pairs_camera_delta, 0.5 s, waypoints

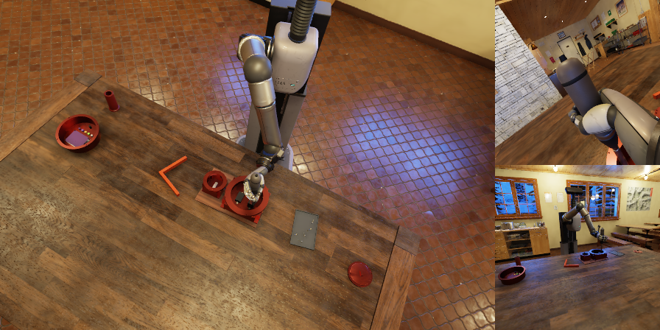R 33 113 1051, 18 93 -30, -98 14 -15, 0, tips 13 43 100, 18 45 104, 4 43 102, -11 44 103. Base. Camera 1168, 10 -51 -85

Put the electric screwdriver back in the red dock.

position x=-31 y=-20 z=-2 rotation rx=+0.2 ry=+0.0 rz=+0.0 grip=+1 thumb thumb_x=+8 thumb_y=+5 thumb_z=-2 index index_x=-1 index_y=-12 index_z=-5 middle middle_x=-1 middle_y=-1 middle_z=+0 ring ring_x=+0 ring_y=-1 ring_z=+0 | base forward=+0 left=+0 turn_left=+0.0
